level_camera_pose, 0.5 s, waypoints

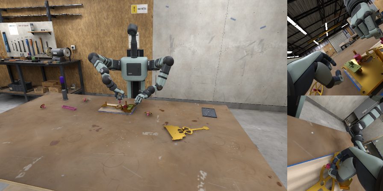R -191 466 1173, -2 100 -1, 96 3 29, 0, tips 15 30 91, 16 45 92, 6 37 56, -9 35 50. L -63 474 1107, -50 75 -43, 26 60 76, 8, tips 15 -25 91, 15 -54 92, 5 -36 62, -8 -34 55. Base. Camera 526, 0 34 94, 100 0 0
R452616543498600499596503529000t500500500i500500500m500500500r500500500 L484618527450575457526560576008t500500500i500500500m500500500r500500500 B500500500

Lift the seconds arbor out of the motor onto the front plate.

R452617543499600500596501529000t500503498i500497498 L484618527450575457526560576009t500502500i501501500
